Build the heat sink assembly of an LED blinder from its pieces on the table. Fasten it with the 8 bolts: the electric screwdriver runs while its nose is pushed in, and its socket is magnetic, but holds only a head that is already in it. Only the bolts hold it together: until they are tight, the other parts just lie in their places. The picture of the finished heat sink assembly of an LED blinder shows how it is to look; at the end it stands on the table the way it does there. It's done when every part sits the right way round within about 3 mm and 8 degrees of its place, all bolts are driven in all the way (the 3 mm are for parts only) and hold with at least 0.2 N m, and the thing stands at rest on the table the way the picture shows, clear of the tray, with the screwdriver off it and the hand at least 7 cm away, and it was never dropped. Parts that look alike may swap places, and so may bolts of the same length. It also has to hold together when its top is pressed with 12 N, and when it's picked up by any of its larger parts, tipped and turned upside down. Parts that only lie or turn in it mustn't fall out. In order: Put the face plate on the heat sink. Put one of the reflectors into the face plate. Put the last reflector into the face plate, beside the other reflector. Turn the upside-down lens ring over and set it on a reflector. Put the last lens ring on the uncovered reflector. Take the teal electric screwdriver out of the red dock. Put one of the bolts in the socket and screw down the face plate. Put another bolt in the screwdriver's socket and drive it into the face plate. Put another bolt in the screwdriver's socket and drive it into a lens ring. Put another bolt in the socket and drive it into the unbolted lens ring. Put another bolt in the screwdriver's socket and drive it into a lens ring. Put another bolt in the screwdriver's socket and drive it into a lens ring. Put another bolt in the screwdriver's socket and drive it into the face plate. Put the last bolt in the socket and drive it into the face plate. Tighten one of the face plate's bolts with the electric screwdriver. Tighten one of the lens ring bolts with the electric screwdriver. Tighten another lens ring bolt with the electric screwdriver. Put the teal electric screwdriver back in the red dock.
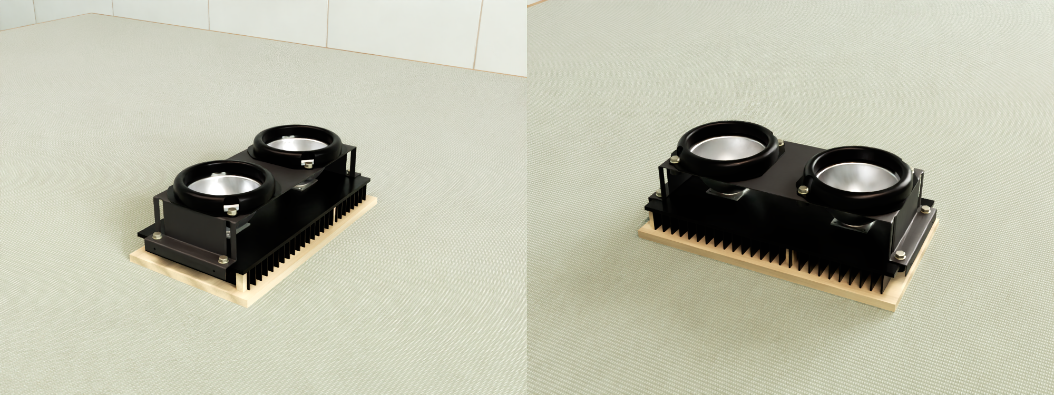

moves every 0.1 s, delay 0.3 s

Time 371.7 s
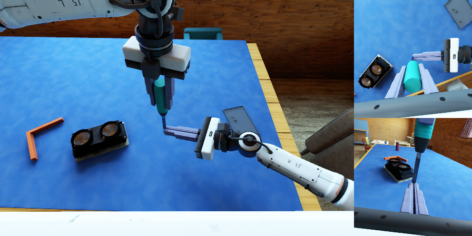C556 R485631322410527535537500593002e600594251 L489597324499600499593501462033e416526302 E500556

hold
hold
hold
hold
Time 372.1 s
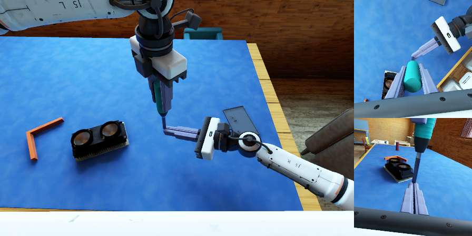C556 R485631322410527535537500593001e601594251 L489597323498600499565501424033e416527302 E500556

L500500500
hold
hold
hold
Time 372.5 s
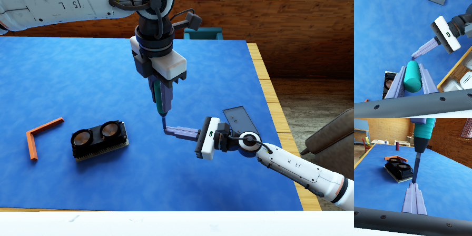C556 R485631322410527535536500593000e600594251 L489597323498600499565501424033e415527302 E500556

hold
hold
hold
hold
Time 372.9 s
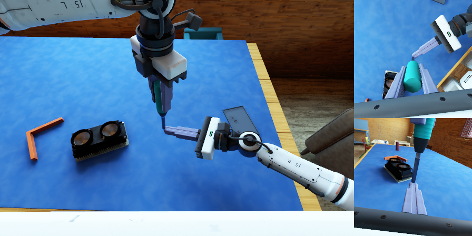C556 R486631323410527535537499593000e601593251 L488597323497600499565501424033e416527302 E500556

hold
hold
hold
hold
L501500500500501498500
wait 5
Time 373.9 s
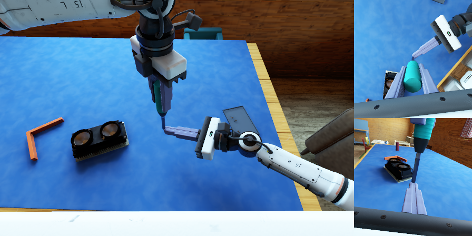C556 R485631322410527535537500593000e601594251 L488597323497600499565501424033e416527302 E500556

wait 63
R499499500500500500514
R499499500500500500510
hold
hold
L501499500
R500501500 L500494500
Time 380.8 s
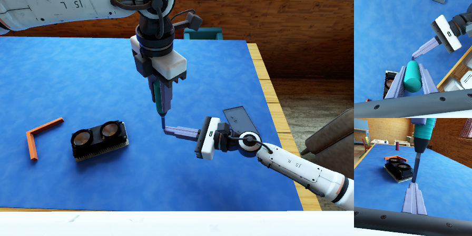C556 R485631323411527535537500593008e601593252 L488597323497600499565501424033e416527302 E500556

R501501500 L500489500
R506500497500500500500 L500485500
R510497496 L499486500
R513497496 L499492500
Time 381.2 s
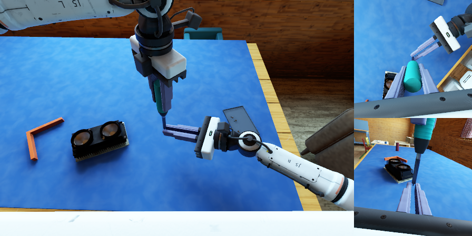C556 R485630323410527535536500593010e601593252 L489596323499600499565500424033e416527302 E500556

R513497496
R508498497 L500499500
hold
hold
